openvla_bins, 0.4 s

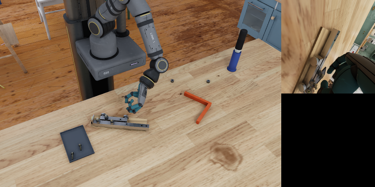R -63 50 1061, -89 39 24, 22 83 -50, 10, tips 15 24 91, 15 56 92, 5 37 62. Base. Camera 846, 1 -72 -70

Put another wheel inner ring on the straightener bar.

168 103 159 172 102 59 38 128 127 128 128 129 128 128 128 128 128 128 128
